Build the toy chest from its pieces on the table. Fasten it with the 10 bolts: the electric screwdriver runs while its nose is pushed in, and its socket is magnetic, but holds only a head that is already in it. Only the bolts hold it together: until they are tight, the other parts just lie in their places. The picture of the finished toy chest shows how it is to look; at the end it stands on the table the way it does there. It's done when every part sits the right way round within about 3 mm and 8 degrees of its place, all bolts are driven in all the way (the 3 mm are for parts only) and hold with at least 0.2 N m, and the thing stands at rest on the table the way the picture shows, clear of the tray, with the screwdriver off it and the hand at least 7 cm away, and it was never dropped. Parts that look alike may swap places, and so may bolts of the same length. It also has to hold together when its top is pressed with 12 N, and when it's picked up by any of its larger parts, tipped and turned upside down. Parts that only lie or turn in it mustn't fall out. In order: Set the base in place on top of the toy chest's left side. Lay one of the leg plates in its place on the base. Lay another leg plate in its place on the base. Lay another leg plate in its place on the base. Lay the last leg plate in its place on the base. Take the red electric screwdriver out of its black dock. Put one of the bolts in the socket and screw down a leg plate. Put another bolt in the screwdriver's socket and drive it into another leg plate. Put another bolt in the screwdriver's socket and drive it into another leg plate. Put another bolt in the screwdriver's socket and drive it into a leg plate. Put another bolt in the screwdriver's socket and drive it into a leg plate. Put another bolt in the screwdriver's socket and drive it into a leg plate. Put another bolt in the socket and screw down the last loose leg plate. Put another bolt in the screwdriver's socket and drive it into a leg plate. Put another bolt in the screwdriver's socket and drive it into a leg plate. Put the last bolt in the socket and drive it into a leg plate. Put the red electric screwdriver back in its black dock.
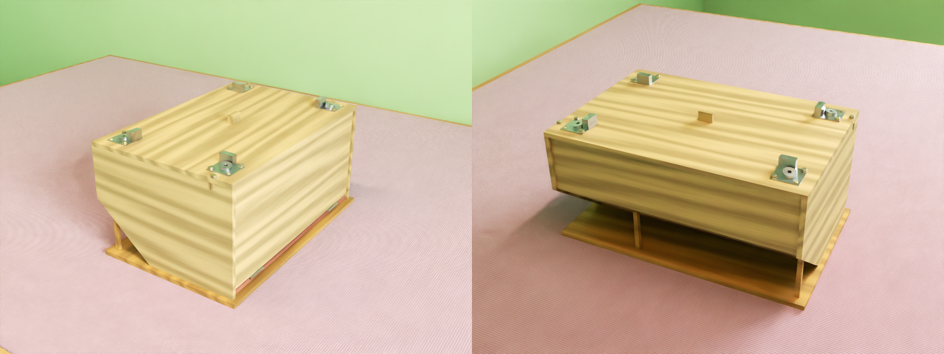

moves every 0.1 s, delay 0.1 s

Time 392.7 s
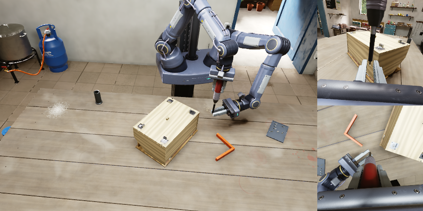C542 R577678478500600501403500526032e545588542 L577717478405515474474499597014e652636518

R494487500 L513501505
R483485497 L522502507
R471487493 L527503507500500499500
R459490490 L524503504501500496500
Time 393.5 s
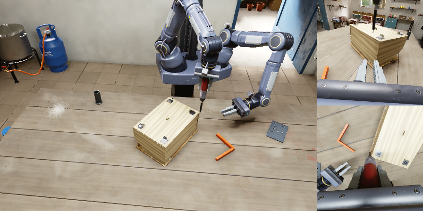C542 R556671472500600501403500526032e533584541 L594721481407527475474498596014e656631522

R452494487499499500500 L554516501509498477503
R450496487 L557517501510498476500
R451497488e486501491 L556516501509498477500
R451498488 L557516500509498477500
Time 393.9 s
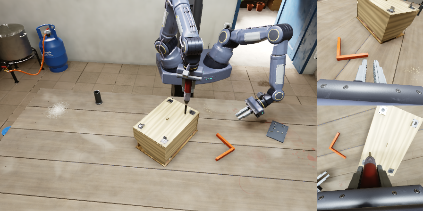C542 R535670466500600500403500525032e523584538 L617728481421558479470494595014e652622525

R452498487 L556515500509497476503
R451499487 L556515500508497476494
R450500487 L557514500508497476500
R451501487 L559514501508497476500
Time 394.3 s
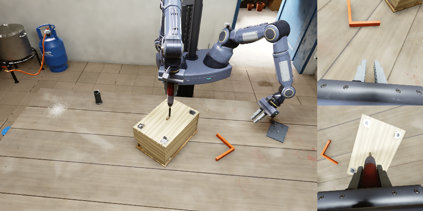C542 R515670460500600500403500525032e517585534 L641734481446583485464493593017e647619523

R452502486 L559514501508497476500e479512485
R452503487 L558514501508497476500
R453503488 L556513501507497476500
R460502490 L549512501505497479500
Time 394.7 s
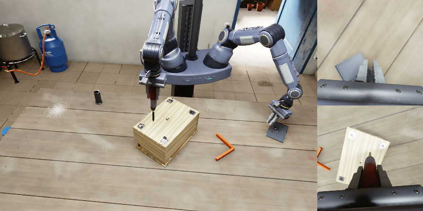C542 R495671454500600501403500525032e511589527 L666740481477597494458495591011e639624518

R471503493 L536512501504498485503
R483505497 L521513501502499491500
R492507499 L508512501
R498507500 L502507502
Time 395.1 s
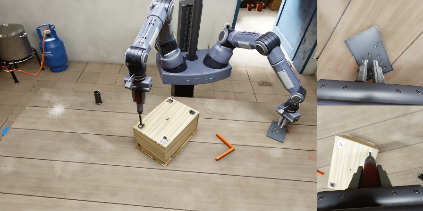C542 R481673450500600501403500525032e507593521 L682745481499600500455500589011e636631513

R500506501 L500502501500500500503
L499500501500500500503
L499499501500500500503
L500499501500500500496
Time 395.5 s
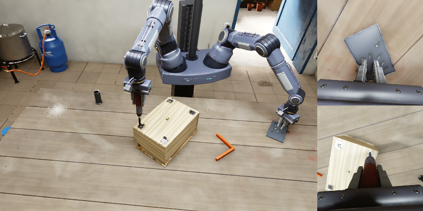C542 R481676450500600500403500525032e506594520 L682747481500600500454500589014e636633513

hold
hold
L500499502500500500506
hold
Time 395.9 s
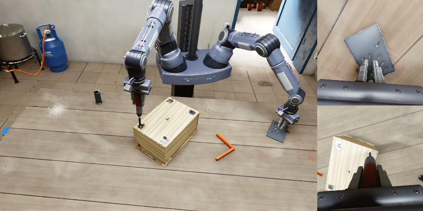C542 R481676450500600500403500525032e506594520 L682747481500600500454500589010e636633513

L500499501
hold
R500499501
hold
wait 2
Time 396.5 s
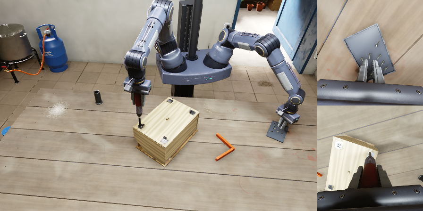C542 R481676450500600500403500525032e506594520 L682747481500600500454500589010e636633513

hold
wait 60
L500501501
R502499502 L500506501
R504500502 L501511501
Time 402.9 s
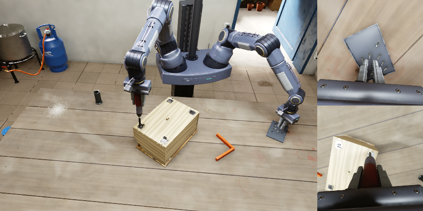C542 R481676450500600500403500525032e506594520 L682747481500600500454500589010e636633513

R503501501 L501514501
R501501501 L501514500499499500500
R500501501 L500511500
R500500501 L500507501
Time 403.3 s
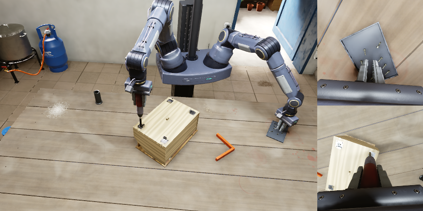C542 R482677450500600500403500525032e507594520 L682753481500600500454500589010e638637512

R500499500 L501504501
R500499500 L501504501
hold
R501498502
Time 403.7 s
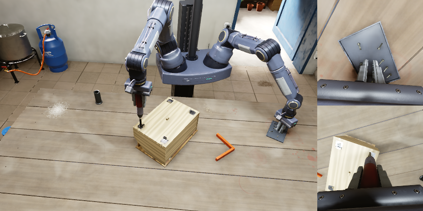C542 R482678450500600500403500525032e507594520 L683755481500600500454500589010e638639511

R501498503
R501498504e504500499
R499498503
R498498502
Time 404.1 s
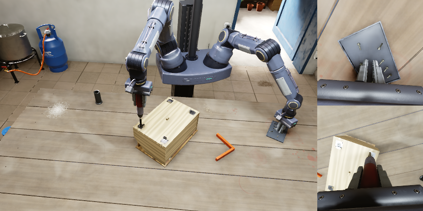C542 R482678450500600500403500525032e507594520 L683755481500600500454500589010e639639511

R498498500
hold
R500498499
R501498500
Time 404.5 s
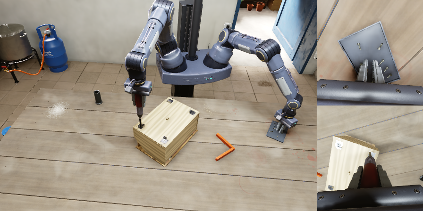C542 R481678450500600500403500525032e508594520 L683755481500600500454500589010e639639511

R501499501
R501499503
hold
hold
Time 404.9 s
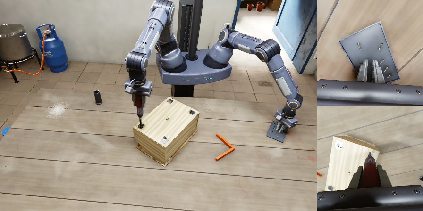C542 R482678450500600500403500525032e508594519 L683755481500600500454500589010e639639511

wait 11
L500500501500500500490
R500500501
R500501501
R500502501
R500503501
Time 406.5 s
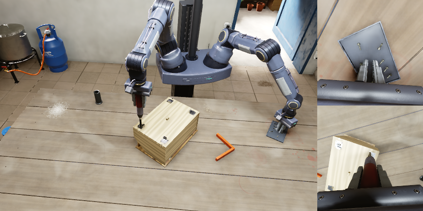C542 R482679450500600500403500525032e508594519 L682755481500600500454500589005e639639511

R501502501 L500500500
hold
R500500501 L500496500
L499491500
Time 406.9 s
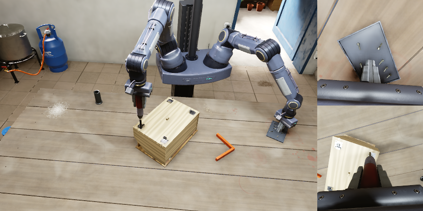C542 R482680450500600500403500525032e508594519 L683755481500600500454500589000e638639511

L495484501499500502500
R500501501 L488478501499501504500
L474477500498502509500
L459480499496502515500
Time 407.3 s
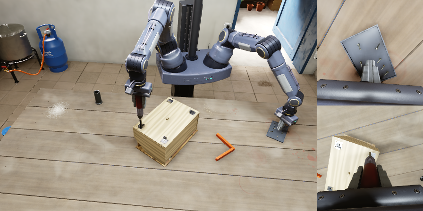C542 R482680450500600500403500525032e508595519 L680750481497600499454500589000e638634513

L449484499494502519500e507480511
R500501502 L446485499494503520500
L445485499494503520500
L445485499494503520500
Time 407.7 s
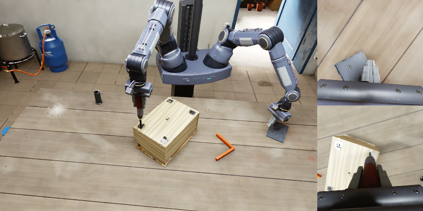C542 R482680450500600500403500525032e508595519 L661743480474596492458496591000e640625517

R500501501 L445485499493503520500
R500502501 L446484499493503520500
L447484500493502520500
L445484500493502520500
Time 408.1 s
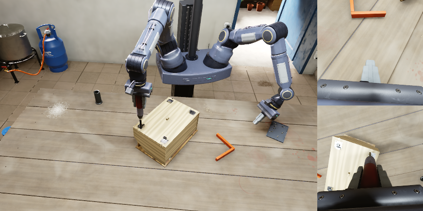C542 R482680450500600500403500525032e508595519 L638737479448584485464494593000e645621522

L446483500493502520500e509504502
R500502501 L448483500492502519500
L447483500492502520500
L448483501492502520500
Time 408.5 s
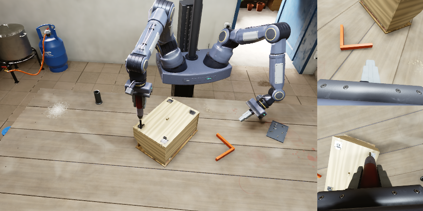C542 R482680450500600500403500525032e508595519 L615730479426564479468494595000e649621523

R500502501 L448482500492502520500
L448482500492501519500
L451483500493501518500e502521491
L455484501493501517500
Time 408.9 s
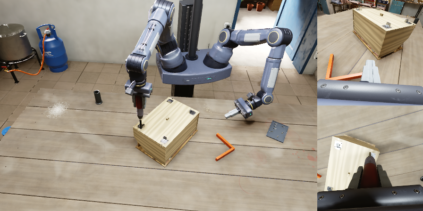C542 R482680450500600500403500525032e508595519 L593723478411538475472497596000e653628522

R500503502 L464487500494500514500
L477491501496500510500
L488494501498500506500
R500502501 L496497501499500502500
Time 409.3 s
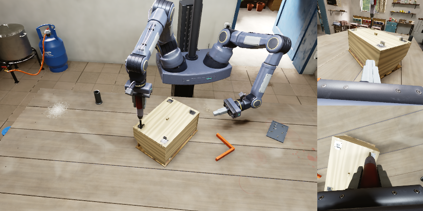C542 R482680450500600500403500525032e508594519 L578718478405518474473499596000e653636519

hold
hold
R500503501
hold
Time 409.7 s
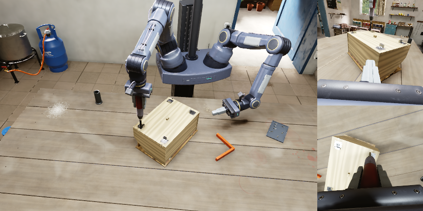C542 R482680450500600500403500525032e508595519 L577717478405516474473499596000e654636519

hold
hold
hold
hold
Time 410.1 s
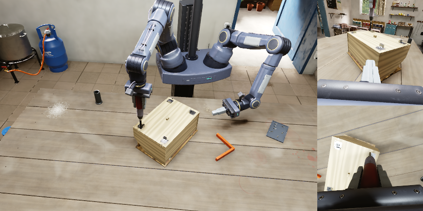C542 R482681450500600500403500525032e508595518 L577717478405516474473499596000e654636519

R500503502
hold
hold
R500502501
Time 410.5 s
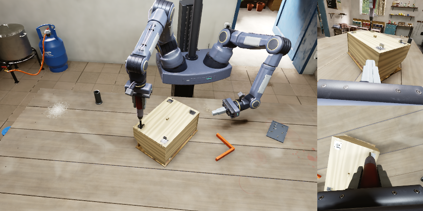C542 R482681450500600500403500525032e508595519 L577717478405516474473499596000e654636519

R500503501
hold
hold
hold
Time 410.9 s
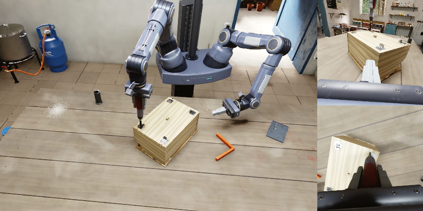C542 R482681450500600500403500525032e508595518 L577717478405516474473499596000e654636519

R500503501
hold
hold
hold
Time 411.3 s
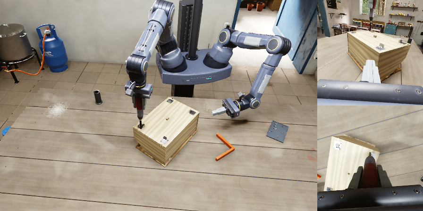C542 R482681450500600500403500525032e508595518 L577717478405516474473499596000e654636519

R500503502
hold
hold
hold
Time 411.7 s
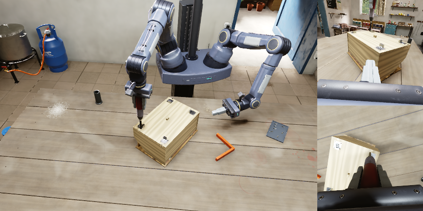C542 R482682450500600500403500525032e508595518 L577717478405516474473499596000e654636519

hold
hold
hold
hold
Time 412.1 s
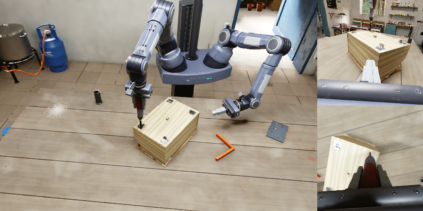C542 R482682450500600500403500524032e508595518 L577717478405516474473499596000e654636519

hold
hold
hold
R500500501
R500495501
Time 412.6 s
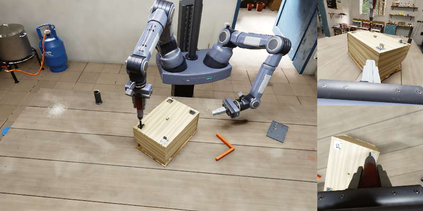C542 R482682450500600500403500525032e508595518 L577717478405516474473499596000e654636519

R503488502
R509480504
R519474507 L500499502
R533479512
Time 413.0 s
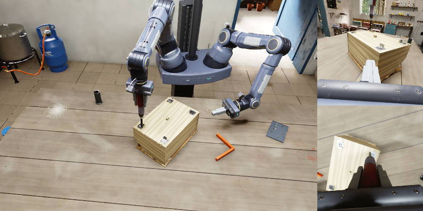C542 R484676451499600500403499525032e508593520 L577717478405516474473499596000e654636519

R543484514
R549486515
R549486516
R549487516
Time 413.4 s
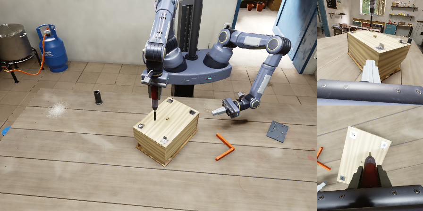C542 R502670456500600500403500525032e513587529 L577717478405516474473499596000e654636519

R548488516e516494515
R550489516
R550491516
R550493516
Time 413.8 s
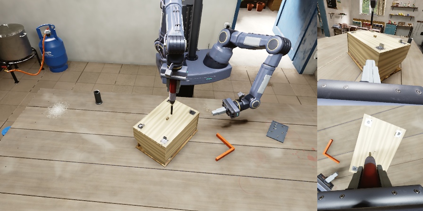C542 R523666462500600500403500525032e519584537 L577717478405516474473499596000e654637519

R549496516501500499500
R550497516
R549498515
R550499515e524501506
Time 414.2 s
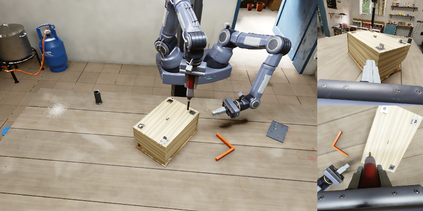C542 R544664469500600501403500525032e525583541 L577717478405516474473499596000e654636519

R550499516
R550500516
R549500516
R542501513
